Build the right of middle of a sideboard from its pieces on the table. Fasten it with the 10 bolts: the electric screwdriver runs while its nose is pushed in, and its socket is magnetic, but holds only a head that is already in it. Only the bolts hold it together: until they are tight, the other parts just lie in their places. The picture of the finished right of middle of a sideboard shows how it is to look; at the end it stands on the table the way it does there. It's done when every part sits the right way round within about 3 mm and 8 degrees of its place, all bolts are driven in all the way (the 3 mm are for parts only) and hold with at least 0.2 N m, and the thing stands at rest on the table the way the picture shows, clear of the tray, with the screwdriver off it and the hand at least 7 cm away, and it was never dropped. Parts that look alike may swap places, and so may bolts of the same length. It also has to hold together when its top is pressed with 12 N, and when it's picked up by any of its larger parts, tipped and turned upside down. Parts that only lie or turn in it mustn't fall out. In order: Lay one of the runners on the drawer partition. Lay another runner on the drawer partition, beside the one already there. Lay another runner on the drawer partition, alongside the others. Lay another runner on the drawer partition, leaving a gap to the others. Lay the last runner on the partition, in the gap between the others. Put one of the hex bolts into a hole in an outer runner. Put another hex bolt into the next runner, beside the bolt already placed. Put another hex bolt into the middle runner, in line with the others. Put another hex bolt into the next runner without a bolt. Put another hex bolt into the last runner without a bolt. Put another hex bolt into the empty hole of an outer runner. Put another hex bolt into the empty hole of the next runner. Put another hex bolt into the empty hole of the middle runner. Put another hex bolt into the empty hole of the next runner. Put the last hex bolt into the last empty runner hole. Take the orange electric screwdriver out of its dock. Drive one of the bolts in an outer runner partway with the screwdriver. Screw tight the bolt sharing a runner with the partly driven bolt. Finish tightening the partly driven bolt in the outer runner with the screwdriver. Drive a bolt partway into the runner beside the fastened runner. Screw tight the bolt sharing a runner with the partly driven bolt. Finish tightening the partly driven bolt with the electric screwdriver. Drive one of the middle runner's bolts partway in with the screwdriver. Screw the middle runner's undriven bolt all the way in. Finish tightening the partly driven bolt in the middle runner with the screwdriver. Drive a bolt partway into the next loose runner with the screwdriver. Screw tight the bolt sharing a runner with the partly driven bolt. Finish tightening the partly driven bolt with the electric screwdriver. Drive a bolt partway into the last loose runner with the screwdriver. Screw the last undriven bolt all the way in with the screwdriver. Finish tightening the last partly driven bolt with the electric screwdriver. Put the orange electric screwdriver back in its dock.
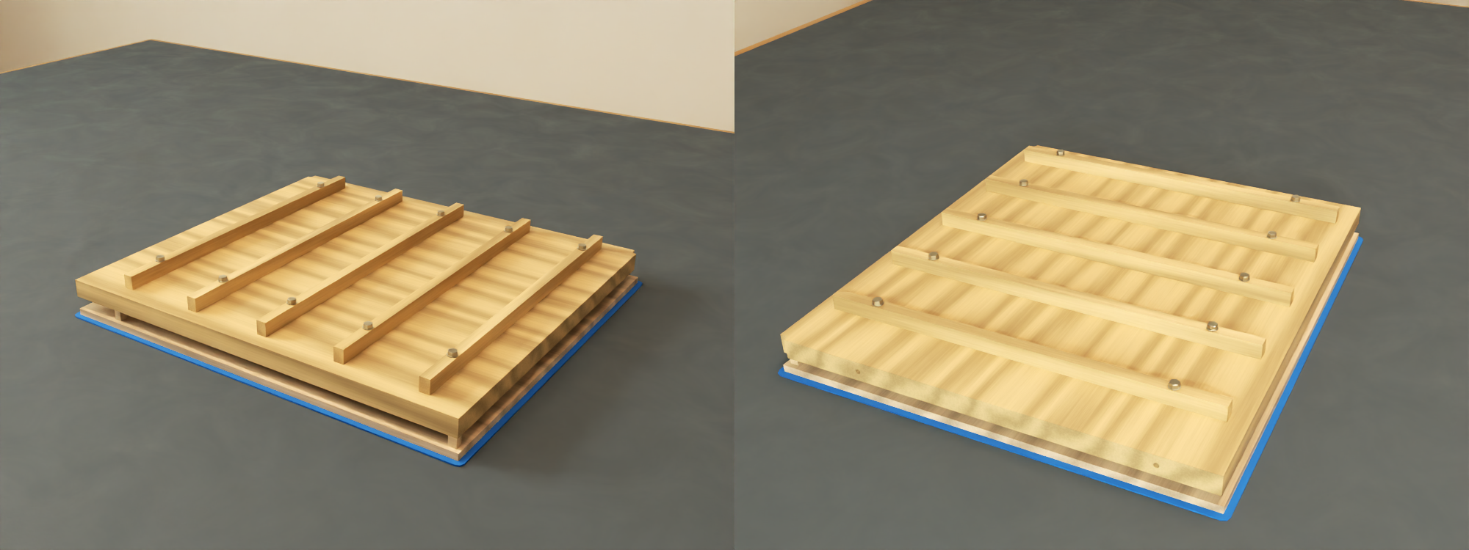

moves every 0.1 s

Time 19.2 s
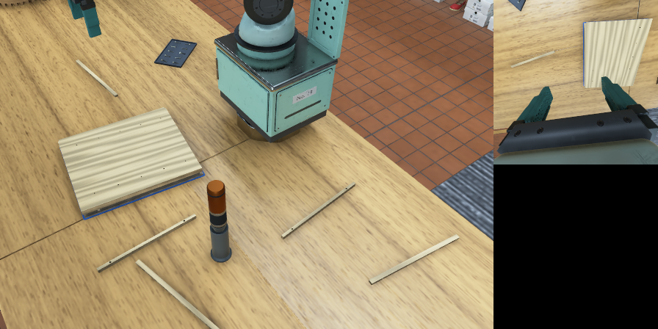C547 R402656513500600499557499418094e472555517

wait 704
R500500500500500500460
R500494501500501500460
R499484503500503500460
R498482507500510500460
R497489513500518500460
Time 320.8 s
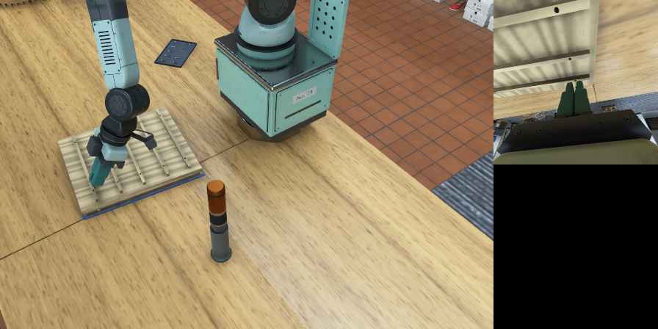C547 R409717439454586477547501412006e433596495

R500504500
hold
hold
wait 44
R500501500
R499503500
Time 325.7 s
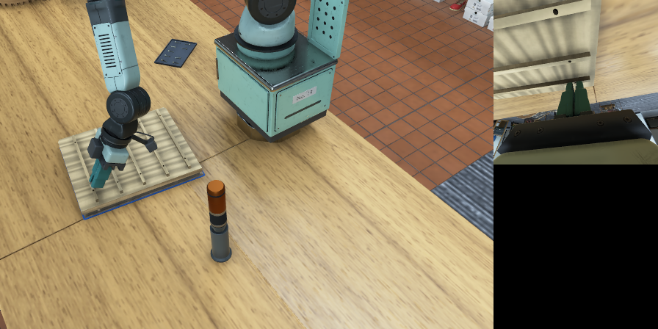C547 R409718439454585476547501412006e432598495

R499504500
R500505500
R500505500
R500504500
R500504500
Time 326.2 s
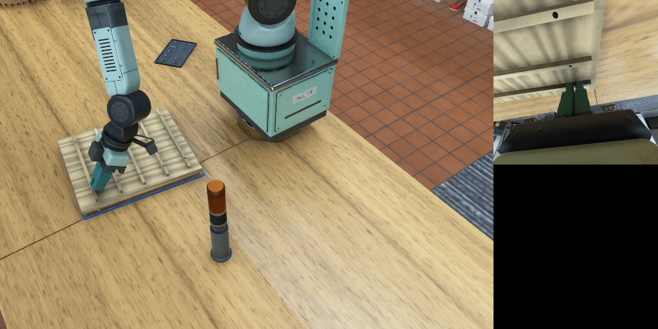C547 R408721439454585476547501412006e431600495

R500504500
R500504500
R500504500
hold
R499502500
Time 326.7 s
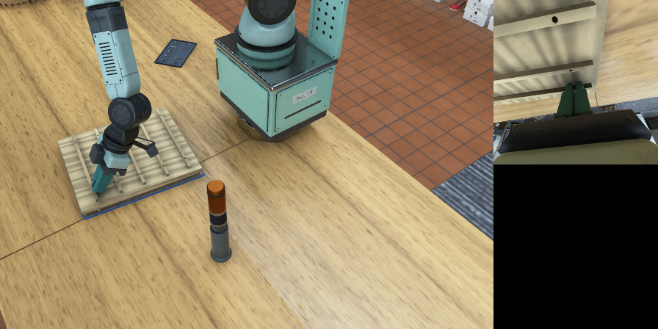C547 R408723439454585476547501412006e431602495

hold
R500502501
hold
hold
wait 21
R500501501501500500514
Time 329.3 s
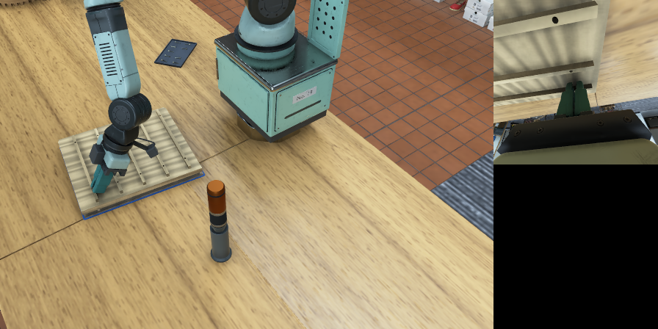C547 R408723439454585476547501412006e430603495

R500501501501500500510
hold
hold
hold
hold
hold
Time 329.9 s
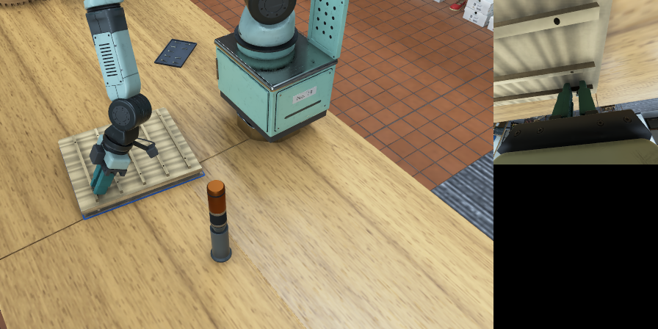C547 R408723440454585477547501412016e430603495

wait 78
R500498500
R501489503499501498500
R503482510499501496500
R505484525499502493500e503479526
R507491539498504489511
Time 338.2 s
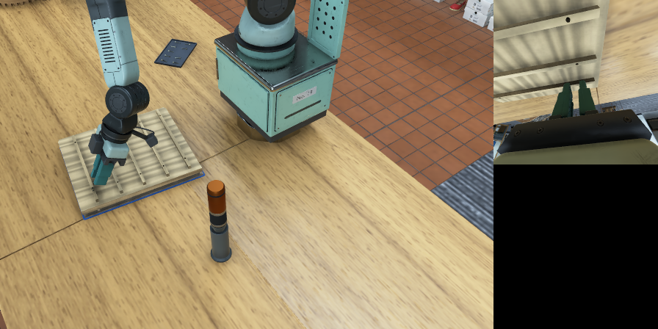C547 R410718444458588476545498411016e432596500

R509494550497505487500
R510494552498505486500
R509495555498505485500
R509496555498506484500
R509499555499506485500
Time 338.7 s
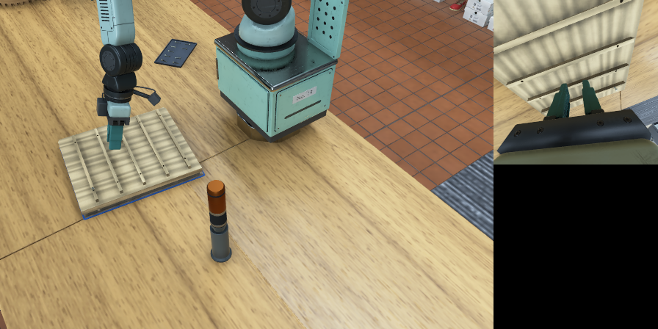C547 R415715473480595475534483407027e436585520

R508499555499505485500
R508497555499505485500
R507495555500506485500
R507496553501506485500
R508498553501506485500
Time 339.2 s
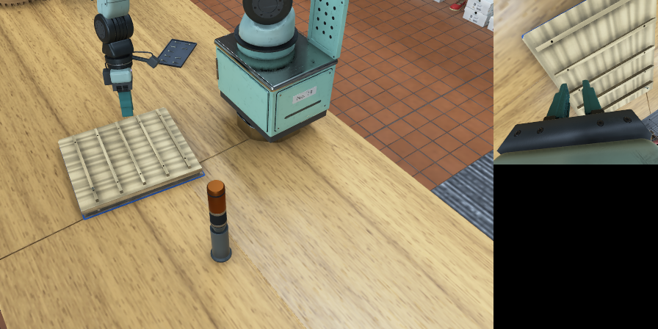C547 R419713502503597474518474405027e442578518

R510500554501506485500
R511502553501505485500e489513504
R510502554502505485500
R508502553502505485500
R508503554503505485500
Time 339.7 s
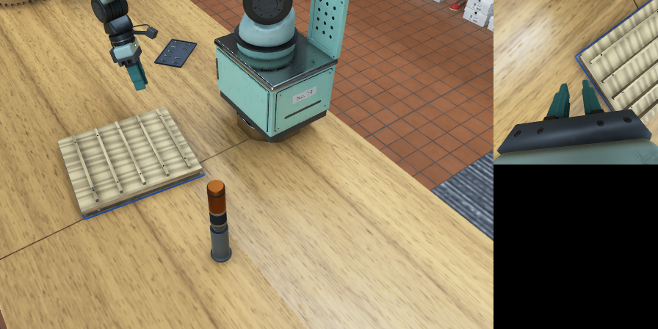C547 R425713530527593474500473404027e436585523

R508504554503505485500
R507504553503505485500
R507504554503505485500
R508504554503505485500
R509505554504504486500
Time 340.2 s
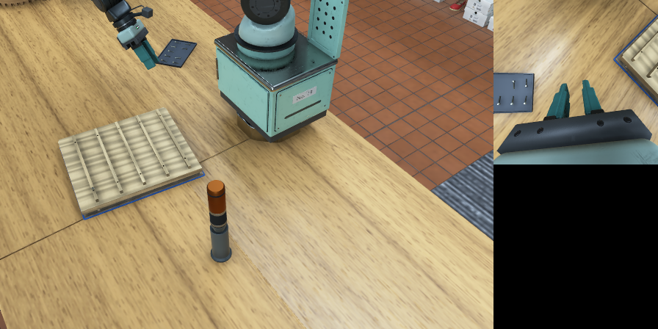C547 R429715560549583475484480403027e429601534

R509507554504504486500
R509508553504504486500
R509509553504504485500
R507510550504504486500
R506510545504503488500
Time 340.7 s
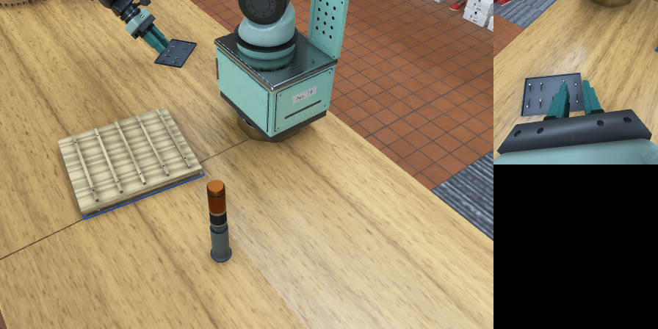C547 R434719588568569475473492404027e427625551

R505509536504502491500
R504508524503501494500
R502508515502500496500
R500507507501500498500
R500505502
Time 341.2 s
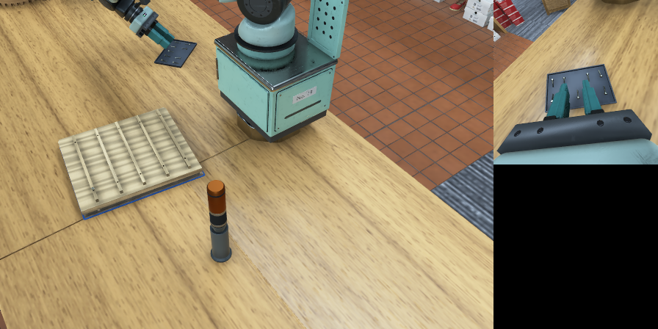C547 R436723600575562477470500405027e430640560

hold
hold
R500501500
hold
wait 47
R500501500500500500483
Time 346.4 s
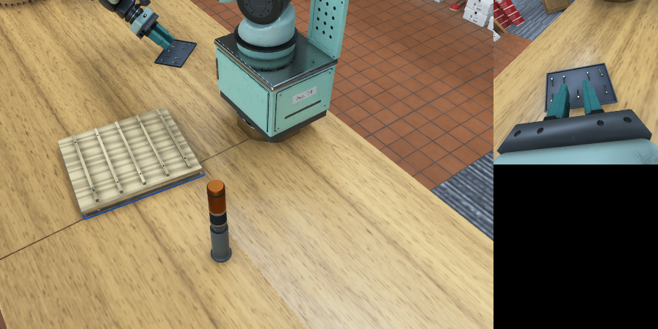C547 R436724600575562477470500404027e430640560

R500503500
R500505500
R500506499
R500506499
R500506500
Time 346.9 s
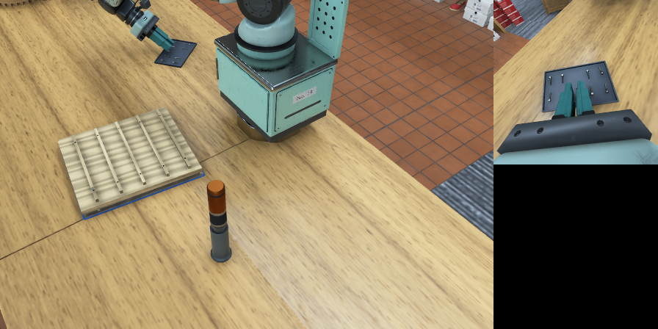C547 R436726600575562477470500404010e430642560

R500506501
R500505500
R500504500
R500502500
hold
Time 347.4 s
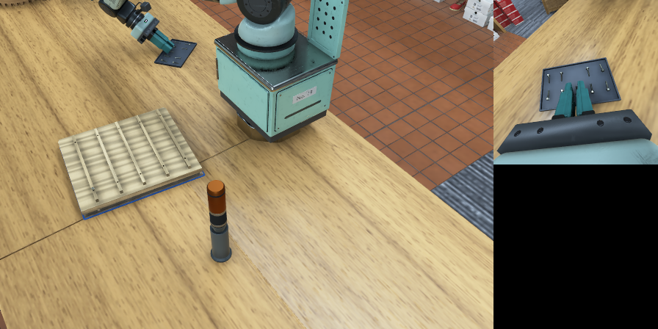C547 R436728600575562477470500405010e431644561

R500500500500500500490
hold
hold
R500500500
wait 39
R500492497500500501500
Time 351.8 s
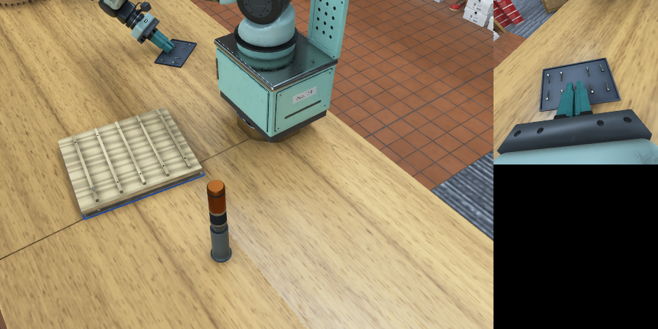C547 R436728600575562477470500405006e431644561

R500483492500499502500
R499482480501497504500e487466473
R498486467502495505500
R498487459502493507500
R497486454502492509500
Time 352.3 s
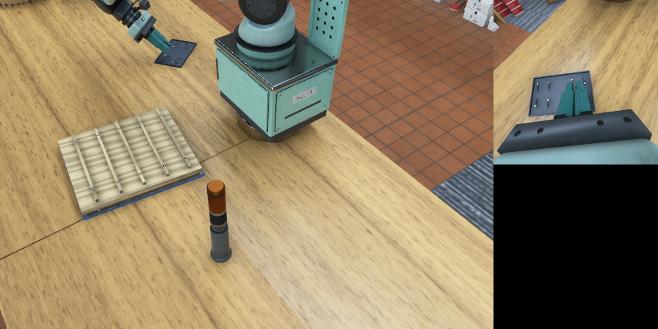C547 R435721587571569483477500403006e425626545

R497487452503492509500
R497488449503492510500
R497490450502492512500
R497491450501492514500
R496492449501492514500
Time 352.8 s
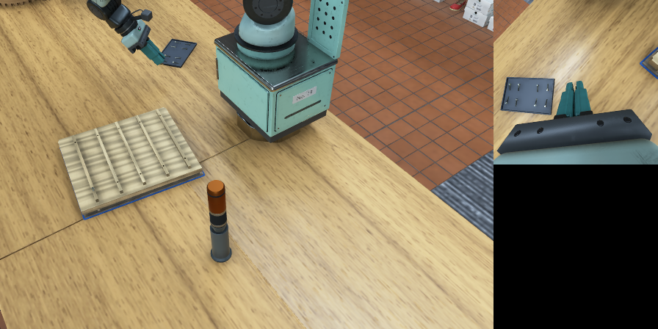C547 R433715561556583497492501400006e427602521

R494493447501492515500
R494493449500492516500
R495493450500493516500e524468469
R495494449500492516500
R495495449500492516500
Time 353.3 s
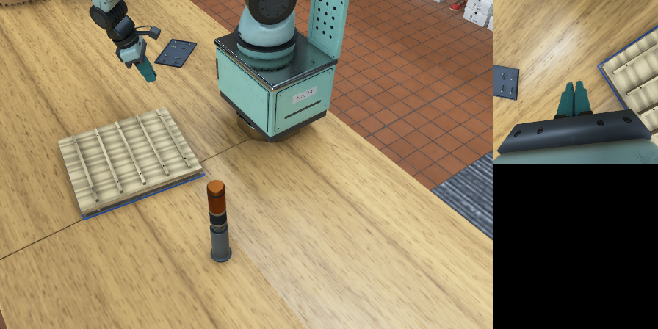C547 R430711533530595505506503400006e439583503

R494497449498492516500
R494498450497492516500
R494498449497492517500
R495499448497492517500
R495499447496492517500
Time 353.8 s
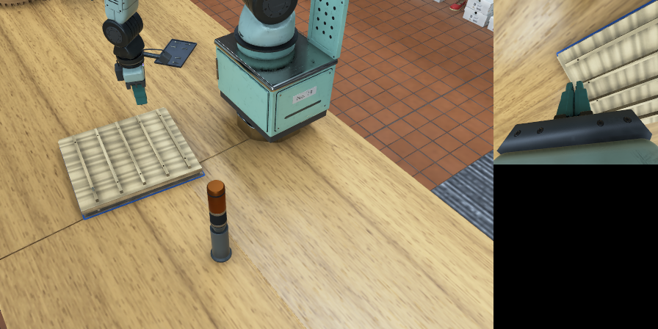C547 R427710505498600503520504402006e450573497

R494500446495492517500
R495500447495492516500
R496501445495491515500
R495502446495492513500
R495503445494492512500
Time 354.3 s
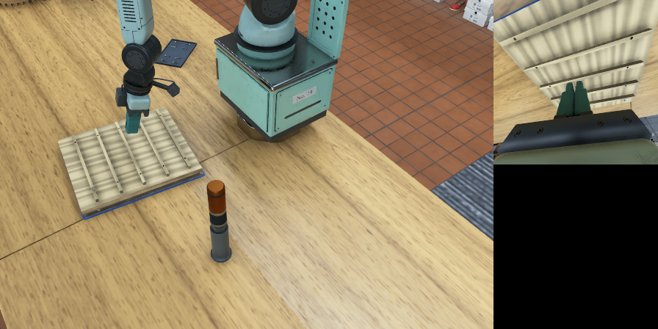C547 R424711476471595493534504406006e449575494

R495505447494492512500
R496507450494492510500
R497507456494493508500
R497506462495494507500
R497507473497496505500e493516490
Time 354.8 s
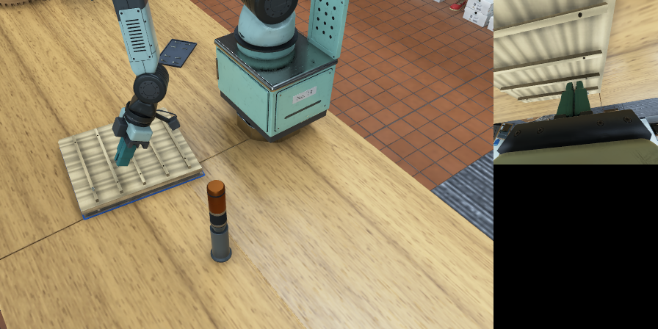C547 R422714451456587479546502411006e446584484

R499509484498497503500
R500509493
R500507497
R500503499
hold
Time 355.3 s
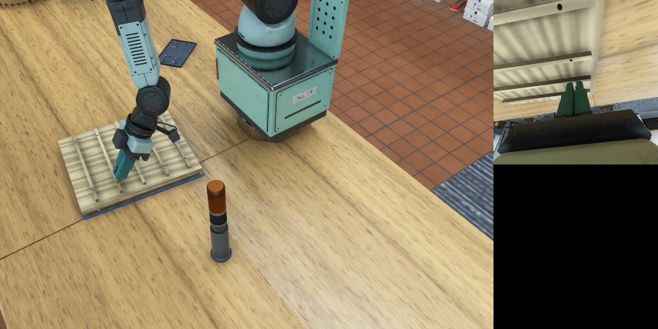C547 R422718446454586476548502412006e443589482

hold
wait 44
R500501500
R500503499
R500504499
R500505500
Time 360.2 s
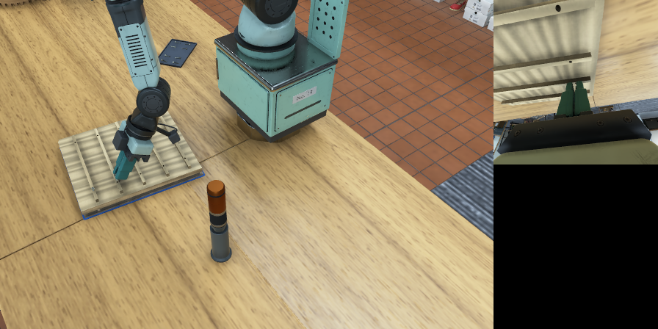C547 R422719446454586476548502412006e443590482

R500505500
R500505500
R500504499
R500504500
R500504500
